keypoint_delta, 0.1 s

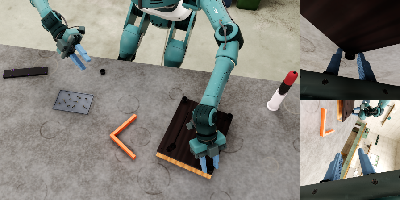R -234 861 713, 63 26 -73, 52 -84 15, 35. L 211 1003 373, 17 86 -47, 94 0 35, 33. Base. Camera 1830, 0 84 54, 100 0 0

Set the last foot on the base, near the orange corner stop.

R500500500 L500500500504499502496499499 B500500500
